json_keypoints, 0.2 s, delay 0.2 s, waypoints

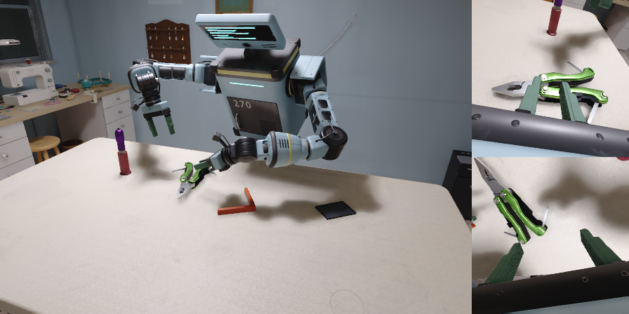R 484 -215 177, -3 27 -96, 3 -96 -27, 90. L 542 16 109, 10 -89 -44, -99 -11 -1, 30. Base. Camera 1366 670 601, -78 -47 -40, -52 86 0
{"right": {"points": [487.8, -247.9, 292.2, 482.6, -162.2, 191.8, 485.5, -268.2, 161.7]}, "left": {"points": [529.6, 123.6, 161.1, 517.5, 13.6, 108.5, 566.9, 19.2, 108.8]}, "base": [0.0, 0.0, 0.000]}

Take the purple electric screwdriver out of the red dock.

{"right": {"points": [528.3, -276.4, 357.9, 541.7, -226.1, 239.8, 516.0, -317.7, 236.2]}, "left": {"points": [529.7, 124.0, 161.6, 517.6, 14.1, 108.8, 567.0, 19.6, 109.3]}, "base": [0.2, 0.8, -0.001]}
